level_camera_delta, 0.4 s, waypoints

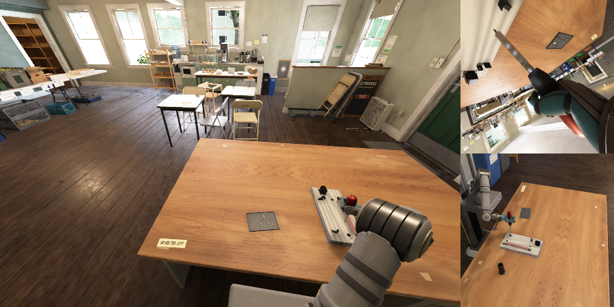R 485 530 419, 16 -1 99, -90 40 15, 0, tips 31 55 85, 17 29 60, 5 29 60. Base. Camera 735, 0 59 80, 100 0 0

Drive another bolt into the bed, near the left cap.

R610510500501531530500t497509494i501508483m500510486 B500500500
